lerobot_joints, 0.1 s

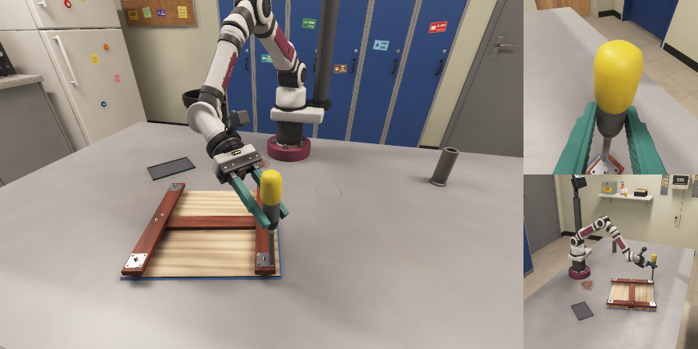R joints 12 48 90 68 63 32, 564 80 160, 50 71 -49, 82 -57 0, 29. Camera 867 158 434, -81 -26 -52, -29 96 -2
{"j1.pos": 11.9, "j2.pos": 48.1, "j3.pos": 90.3, "j4.pos": 68.3, "j5.pos": 63.0, "j6.pos": 31.9, "grip.pos": 37}

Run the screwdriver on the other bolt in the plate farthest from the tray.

{"j1.pos": 11.8, "j2.pos": 48.6, "j3.pos": 90.1, "j4.pos": 68.1, "j5.pos": 62.7, "j6.pos": 32.3, "grip.pos": 0}
